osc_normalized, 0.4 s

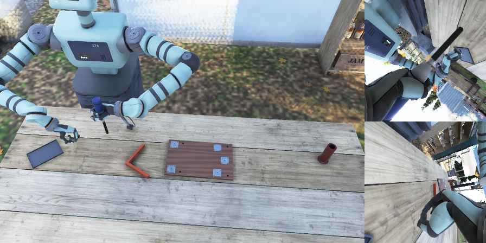R 488 -41 836, 37 13 -92, -35 94 -1, 0, tips 15 33 90, 16 43 91, 6 37 56. L 488 86 1029, 62 -78 -6, 78 61 11, 0, tips 31 -55 85, 17 -30 60, 5 -28 60. Base. Camera 1201 517 1905, -63 -5 -77, -7 100 0

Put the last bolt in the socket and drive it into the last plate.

[-0.018, 0.117, 0.016, 0.061, -0.207, -0.228, 1.00, 0.000, 0.000, 0.000, 0.000, 0.000, 0.000, 0.000, 0.000, 0.000, 0.000, 0.000, 0.000, 0.000, 0.000, 0.000, 1.00, 0.000, 0.000, 0.000, 0.000, 0.000, 0.000, 0.000, 0.000, 0.000, 0.000, 0.000, 0.000]
